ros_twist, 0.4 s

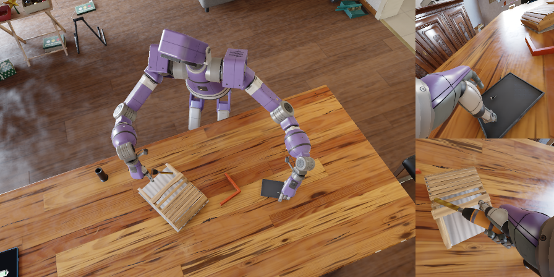R 536 -204 919, -56 7 -83, 83 9 -55, 0, tips 66 96 78, 21 32 75, 5 28 62, -11 27 53. L 502 487 780, -6 -20 -98, -96 27 0, 44, tips 15 -4 126, 15 -84 119, 6 -43 74, -10 -40 66. Base. Camera 1213 343 2397, -51 -15 -84, -18 98 -7

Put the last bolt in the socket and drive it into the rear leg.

right_twist: {linear: {x: 0.000, y: 0.000, z: 0.000}, angular: {x: 0.00, y: 0.00, z: 0.00}}
right_gripper: {position: 0.000}
right_thumb: {thumb_x: 0.000, thumb_y: 0.000, thumb_z: 0.000}
right_index: {index_x: 0.000, index_y: 0.000, index_z: 0.000}
right_middle: {middle_x: 0.000, middle_y: 0.000, middle_z: 0.000}
right_ring: {ring_x: 0.000, ring_y: 0.000, ring_z: 0.000}
left_twist: {linear: {x: 0.001, y: 0.000, z: -0.001}, angular: {x: 0.00, y: 0.00, z: 0.00}}
left_gripper: {position: 0.028}
left_thumb: {thumb_x: 0.002, thumb_y: -0.029, thumb_z: -0.038}
left_index: {index_x: 0.005, index_y: 0.036, index_z: -0.011}
left_middle: {middle_x: 0.000, middle_y: 0.000, middle_z: 0.000}
left_ring: {ring_x: 0.000, ring_y: 0.000, ring_z: 0.000}
cmd_vel: {linear: {x: 0.000, y: 0.000}, angular: {z: 0.000}}
